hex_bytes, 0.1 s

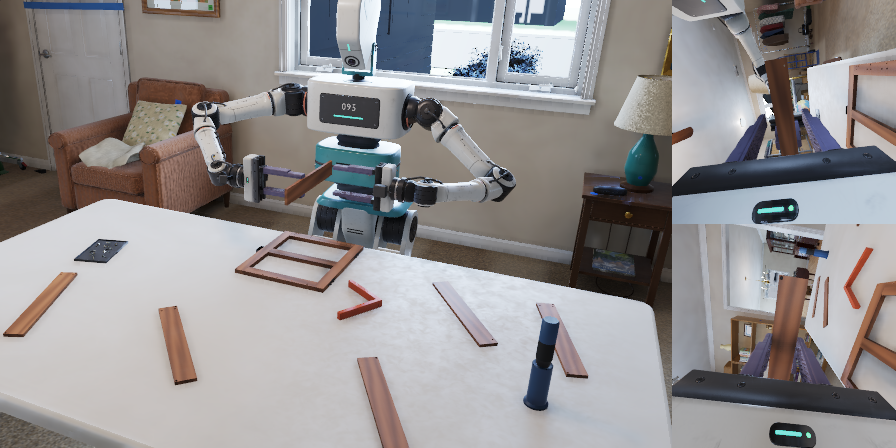R -86 531 1602, 93 0 -37, 0 100 0, 44. L 22 533 1663, -93 0 38, 0 100 0, 66. Base. Camera 767, 1 37 93, 100 -3 0

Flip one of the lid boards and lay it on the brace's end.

800800800800800800C217FD7FA8268008008007CD800800800
